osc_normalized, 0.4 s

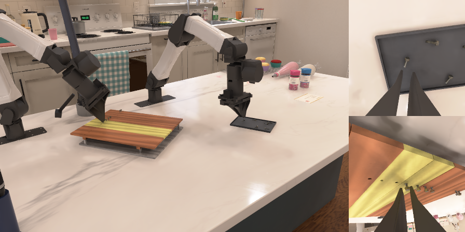R 235 -45 817, 15 60 -79, -97 26 1, 10. L 496 405 794, 6 0 -100, 100 7 6, 12. Camera 1176 -420 1209, -75 55 -37, 60 80 -3

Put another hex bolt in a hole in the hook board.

[0.000, 0.000, 0.000, 0.000, 0.000, 0.000, 0.74, -0.015, -0.007, -0.070, 0.008, 0.000, -0.064, 0.68]
